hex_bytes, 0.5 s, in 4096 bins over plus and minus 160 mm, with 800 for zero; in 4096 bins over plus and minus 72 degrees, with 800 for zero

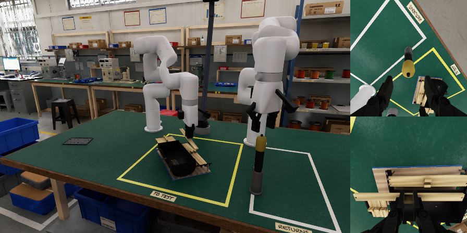R 62 396 982, -1 100 6, 28 6 -96, 17. L 299 253 692, 0 100 0, -90 0 -43, 62. Camera 530, -1 30 95, 100 2 0

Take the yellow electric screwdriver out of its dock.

99EA199648037F57D0FFF80280080B8008008004D6
